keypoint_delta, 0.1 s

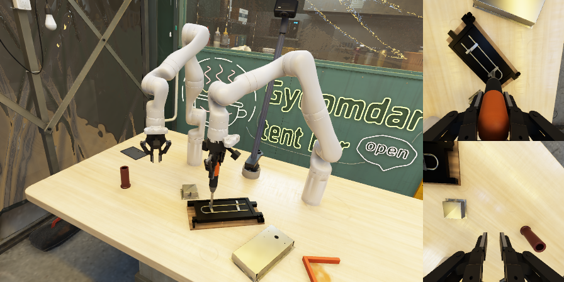R -198 522 931, 0 100 0, -97 0 -24, 22. L 53 501 814, 1 100 1, -50 1 -86, 35. Camera 1484, 3 42 91, 100 -8 0

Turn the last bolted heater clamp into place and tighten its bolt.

R500500500500500500500500500 L500499500505499508496499492
